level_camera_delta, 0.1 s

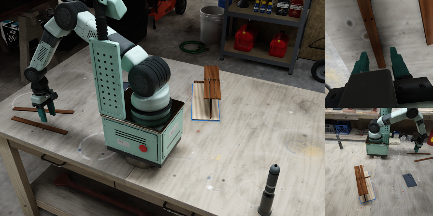R -528 936 1253, 5 100 -5, 42 3 91, 46. Camera 1003, -1 58 81, 100 1 0

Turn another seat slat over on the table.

R480516495506495505500
